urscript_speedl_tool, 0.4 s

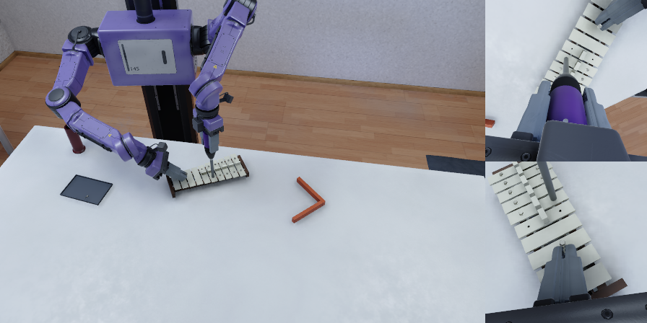R -215 992 896, 75 67 1, 2 -1 -100, 2. L -112 856 908, -2 100 -2, -60 1 80, 37. Base. Camera 1040, -1 72 70, 100 1 0

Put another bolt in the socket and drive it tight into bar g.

speedl(in_tool([0.000, 0.000, 0.000, 0.00, 0.00, 0.00]), a=5) # right
rq_move(255) # right
speedl(in_tool([0.000, -0.003, -0.014, 0.00, 0.00, 0.00]), a=5) # left
rq_move(182) # left
set_base([0.000, 0.000, 0.000])
